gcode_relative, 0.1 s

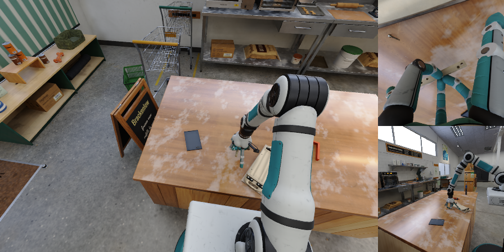R 563 -15 38, 1 0 -100, 18 98 0, 4, tips 0 -8 132, 110 -36 132, 6 9 133, -6 8 133, -110 -36 132. Base. Camera 18 198 900, 61 9 -78, 15 -99 0

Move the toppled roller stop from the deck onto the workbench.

G91 G1 X-0.7 Y8.0 Z-3.0 A0.0 B0.0 C0.0 S2.0
